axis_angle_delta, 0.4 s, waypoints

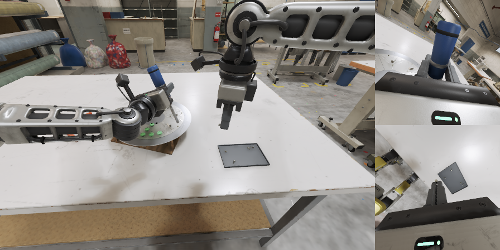R 416 -122 169, 1 1 -100, 93 -38 0, 2. L 596 34 188, 92 -38 -1, -35 -86 38, 34. Base. Head -4 38. Camera 126 -6 397, 78 -6 -62, -7 -100 0

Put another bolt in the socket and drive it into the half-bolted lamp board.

right position: 0.0 0.0 0.0; gripper: 0.0
left position: -2.5 0.1 2.8; rotation: -0.93 0.37 0.03 13.7; gripper: 0.0
base: 0.0 0.0 0.0
